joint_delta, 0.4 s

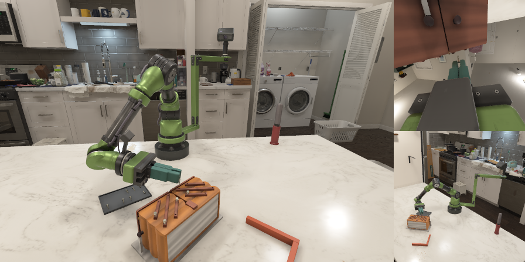R joints 44 49 -36 105 40 139 -25, 323 -298 145, 88 46 -15, -47 88 -4, 6. Camera 634 -599 417, -59 74 -33, 78 62 0

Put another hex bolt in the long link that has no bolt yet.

R503516503485509500501494
